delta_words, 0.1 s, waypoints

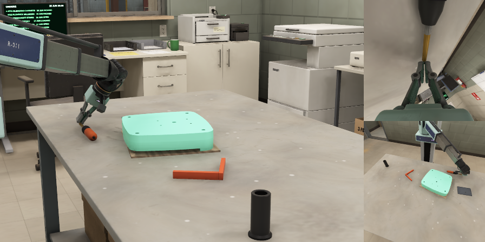R -377 443 1897, -60 79 16, -76 -48 -44, 2. Base. Camera 473, 0 23 97, 100 1 0

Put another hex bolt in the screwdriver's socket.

R left 3 up 2 near 2 tipaway 2 cw 3 tipright 14 close 2 B500500500
